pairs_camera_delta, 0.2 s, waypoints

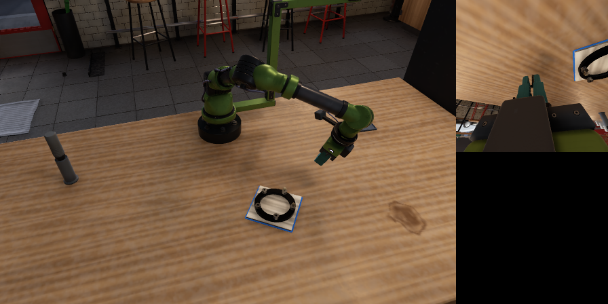R 293 21 1031, -22 51 83, -60 60 -53, 10. Camera 782, -2 -76 -65

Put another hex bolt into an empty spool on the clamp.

position x=-90 y=+34 z=-37 rotation rx=+9.0 ry=-9.4 rz=+7.4 grip=-4
